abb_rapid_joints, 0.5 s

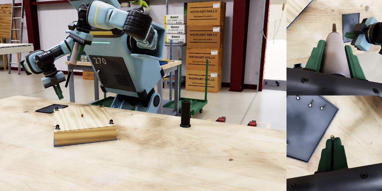R joints 88 33 -69 118 85 -98 18, 364 -94 830, -27 14 -95, -84 44 30, 2. L joints 132 35 -76 130 100 -84 98, 372 54 1049, 18 -29 -94, -4 -96 29, 33. Torso joints 380. Base. Camera 1254 1145 1168, -77 -60 -22, -61 79 -1
T_ROB_R: MoveAbsJ [87.7,33.3,-69.4,117.8,85.1,-98.3,18.1], vmax, fine, tool0;
T_ROB_R: g_MoveTo 1.6;
T_ROB_L: MoveAbsJ [132.2,34.5,-75.9,129.7,99.5,-83.5,97.8], vmax, fine, tool0;
T_ROB_L: g_MoveTo 33.2;
Set_torso [380.4];
Set_base [0.0,0.0,0.0];

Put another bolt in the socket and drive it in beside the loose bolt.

T_ROB_R: MoveAbsJ [87.2,30.8,-67.1,111.7,91.2,-99.0,34.7], vmax, fine, tool0;
T_ROB_R: g_MoveTo 0.0;
T_ROB_L: MoveAbsJ [132.3,34.5,-75.8,129.7,99.6,-83.6,97.8], vmax, fine, tool0;
T_ROB_L: g_MoveTo 0.6;
